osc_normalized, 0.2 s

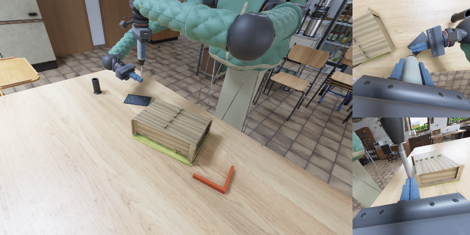R 676 -79 165, -46 87 -19, 88 47 0, 1. L 670 -68 305, 2 -1 -100, -10 -99 1, 37. Base. Camera 1028 725 621, -48 -61 -63, -83 55 9

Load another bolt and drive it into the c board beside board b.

[0.000, 0.000, 0.000, 0.000, 0.000, 0.000, 1.00, -0.001, -0.001, 0.002, -0.001, -0.006, -0.123, 0.51, 0.000, 0.000, 0.000]
